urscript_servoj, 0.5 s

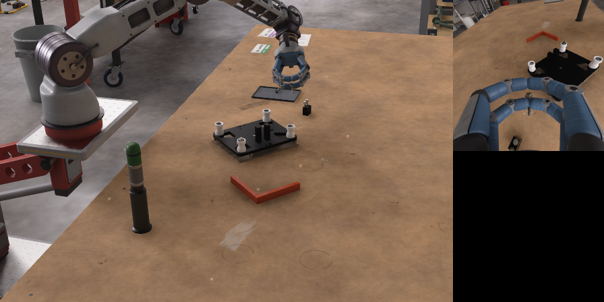R joints -50 66 58 -46 95 -126, 831 364 131, 25 -81 -53, -97 -22 -12, 0, tips 18 -7 129, 18 4 130, -18 7 130, -18 -7 130. Torso joints 380. Base. Camera 1272 -1524 928, -29 84 -46, 95 31 -4
servoj([-0.8730, 1.1450, 1.0109, -0.7969, 1.6638, -2.2061])
rq_move(255)
set_thumb([0.018, -0.007, 0.129])
set_index([0.018, 0.004, 0.130])
set_middle([-0.018, 0.007, 0.130])
set_ring([-0.018, -0.007, 0.130])
set_torso([0.380])
set_base([0.000, 0.000, 0.0000])

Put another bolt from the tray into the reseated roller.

servoj([-0.8247, 1.1846, 1.1457, -1.0586, 1.7948, -2.2227])
set_thumb([0.018, 0.000, 0.125])
set_index([0.018, -0.007, 0.123])
set_middle([-0.018, -0.005, 0.122])
set_ring([-0.018, 0.006, 0.122])
set_base([0.000, 0.000, 0.0001])
